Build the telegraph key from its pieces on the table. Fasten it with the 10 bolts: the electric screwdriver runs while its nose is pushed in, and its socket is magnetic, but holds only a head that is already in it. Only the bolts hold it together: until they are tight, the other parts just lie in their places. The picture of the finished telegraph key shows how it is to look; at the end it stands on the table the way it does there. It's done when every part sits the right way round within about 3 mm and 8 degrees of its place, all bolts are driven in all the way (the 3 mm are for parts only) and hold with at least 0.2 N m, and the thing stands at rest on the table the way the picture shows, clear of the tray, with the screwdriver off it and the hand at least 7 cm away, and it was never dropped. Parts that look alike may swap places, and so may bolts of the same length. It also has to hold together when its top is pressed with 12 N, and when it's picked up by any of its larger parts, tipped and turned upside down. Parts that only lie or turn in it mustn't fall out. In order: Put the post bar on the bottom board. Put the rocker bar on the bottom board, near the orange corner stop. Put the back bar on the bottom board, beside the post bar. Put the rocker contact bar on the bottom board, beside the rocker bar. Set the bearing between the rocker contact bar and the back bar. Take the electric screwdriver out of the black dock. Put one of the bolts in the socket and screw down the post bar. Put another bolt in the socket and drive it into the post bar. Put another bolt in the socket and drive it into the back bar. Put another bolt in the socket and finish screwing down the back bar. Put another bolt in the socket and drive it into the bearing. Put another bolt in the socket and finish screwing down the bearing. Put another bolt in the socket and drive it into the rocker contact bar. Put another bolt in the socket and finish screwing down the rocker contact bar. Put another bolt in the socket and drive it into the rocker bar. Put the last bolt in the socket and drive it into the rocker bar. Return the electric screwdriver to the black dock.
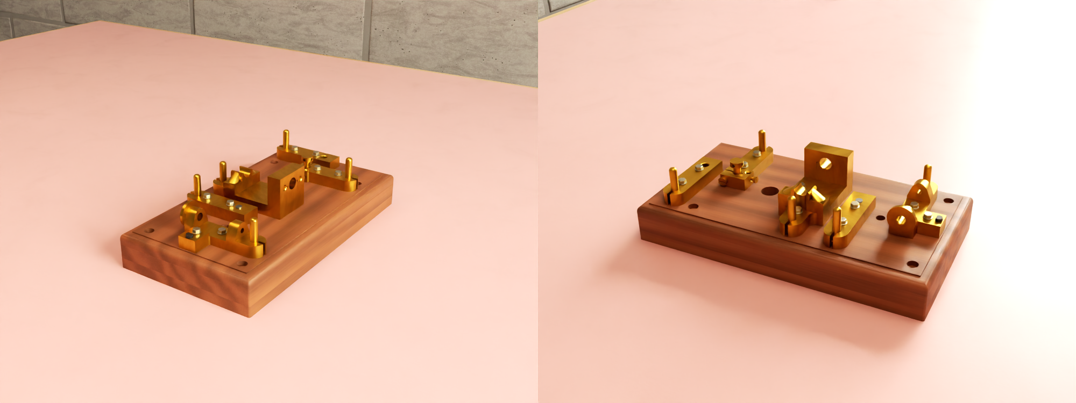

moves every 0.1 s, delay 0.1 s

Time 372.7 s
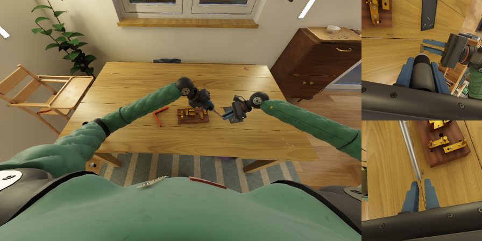C558 R569660362438578503506500600013e681596262 L542635362571571497571429497031e389638329

R515489505500518497500 L475490516501500519500
R516494509499528495500 L472494526501500529500
R514500511498534494500e502502491 L472497533501500536500
R512505511497537493500e496516493 L473500533501500537500e529447549
R511506511496539493500 L477500528501500532500
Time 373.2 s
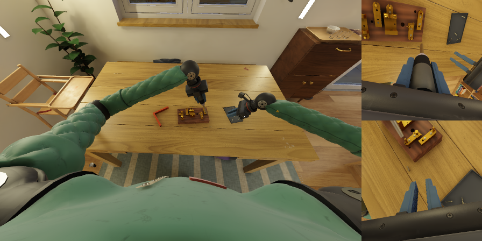C558 R577659367454584528554501584017e683593256 L528634376526597499596474495030e396615351

R511505510496538494500 L481502521501500524500e520462528
R511506509495540495500 L487507512501500516500e511467521
R512506508493544495505 L492509506501500508500e504472515
R513507508492545496500 L497507501e501484508
R513508508492546497503 L498503500
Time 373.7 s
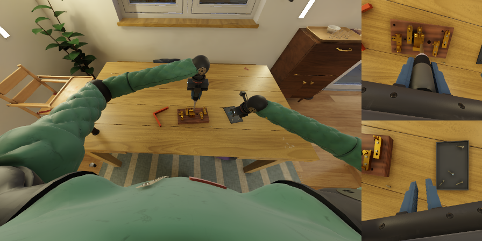C558 R586663372493592539599501515022e677606259 L523639383501600500600499495031e399600360

R513508507491547499500
R512507505491547500500 L500498499
R511507505491546501500
R510507505492546503503
R509507505493546505500
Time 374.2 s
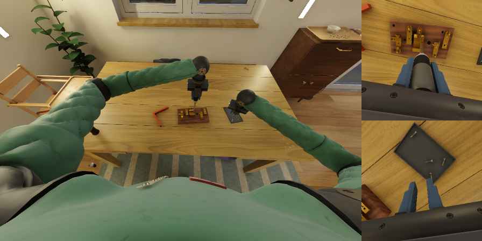C558 R592668374515597522580501441020e664624267 L523639383501600500600499495031e399600360

R508507505493545506504e478520516
R508508505494546506500e489505519
R507507505496546507500e494500516
R506506505498545508500
R506505506499546509500
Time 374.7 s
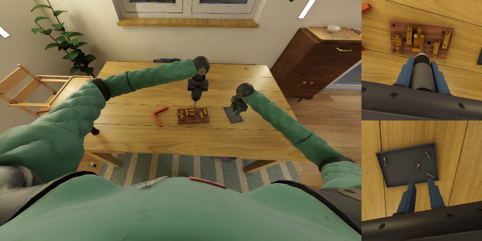C558 R596673377508600500500500400024e658630271 L523639382501600500600499495031e400600360

R506509506500543508505
R506513507502537506500
R503516505502525504500
R501516501501511502500
R499510499500503500500
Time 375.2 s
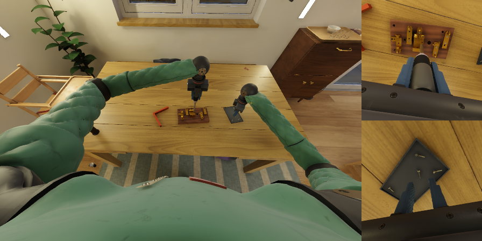C558 R598681380499600500454499411029e651639267 L523639383501600500600499495031e400600360

hold
R499498500501500500503
hold
hold
R500498499500500499494
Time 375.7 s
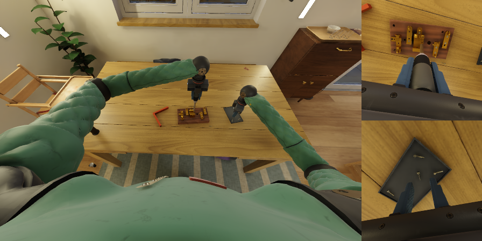C558 R598681380499600500454500411032e651640267 L523639383501600500600499495031e400600360

hold
hold
R499499499
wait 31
L499499499
L499501500
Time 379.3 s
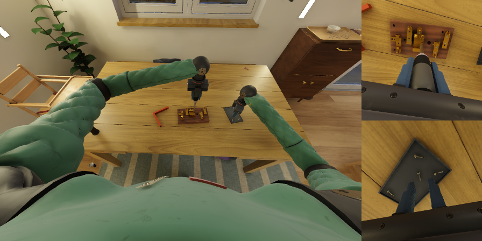C558 R598681380500600500454500411026e651640267 L523639383501600500600499495031e400600360

L500502500
L500502500
L499503499
L499504499
L499504499
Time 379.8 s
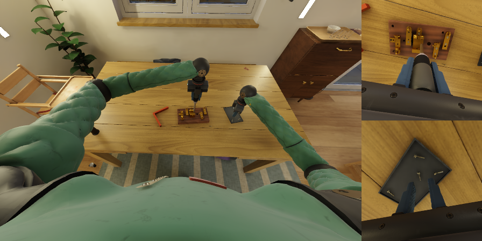C558 R598681380500600500454500411026e651640267 L523642383501600500600499495031e400601359

L499504499
L499504499
L499503499
hold
hold
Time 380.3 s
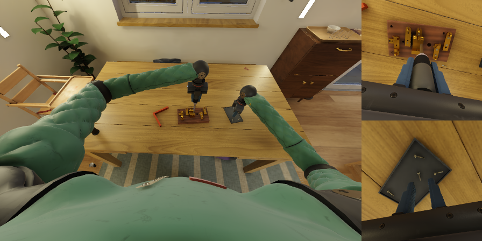C558 R598681380500600500454500411026e651640267 L523644383501600500600499495031e400602359

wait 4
L498499498
L498499497
hold
hold
L500498499
L501499499
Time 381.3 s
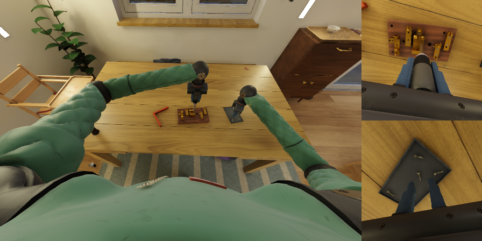C558 R598681380500600500454500411026e651640267 L523645383501600500600499495031e400603359

L501499500
L500498501
L498497501
L497497500
L497498499
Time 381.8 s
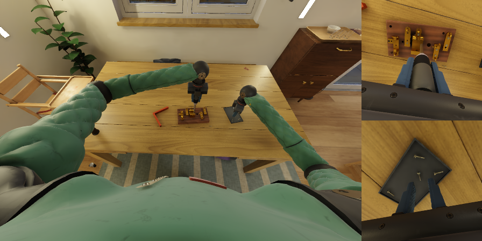C558 R598681380500600500454500411026e651640267 L523645383501600500600499495031e400603359

L497498498
L499498498
hold
hold
hold
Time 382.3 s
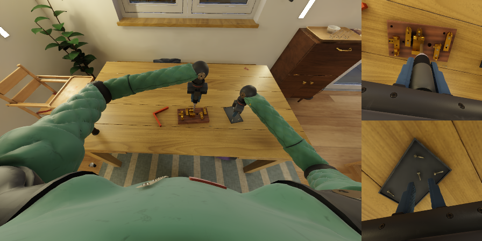C558 R598681380500600500454500411026e651640267 L523645383501600500600499495031e400603359

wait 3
L500498499
L500499499
L499502499
L499503499
L499503499
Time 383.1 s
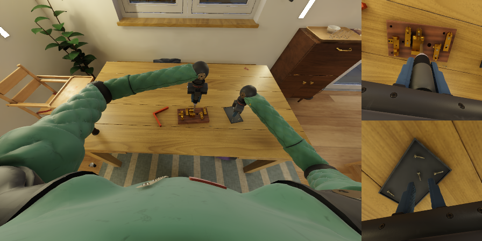C558 R598681380500600500454500411026e651640267 L523646383501600500600499495031e400603358

L499503499
hold
L499502499
hold
L499502499
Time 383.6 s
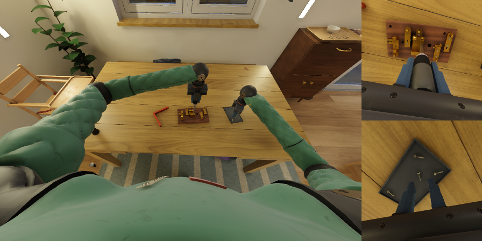C558 R598681381500600500454500411026e651640267 L523647383501600500600499495031e400604359

hold
L499502498
hold
L499503499
hold
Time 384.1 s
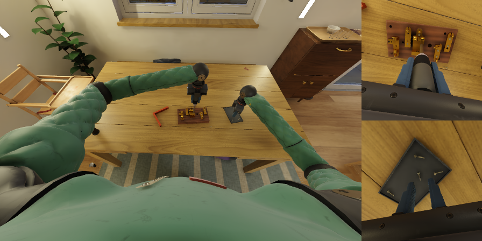C558 R598681381500600500454500411026e651640267 L523647383500600501600500495031e400604358

hold
hold
hold
hold
Le511537484
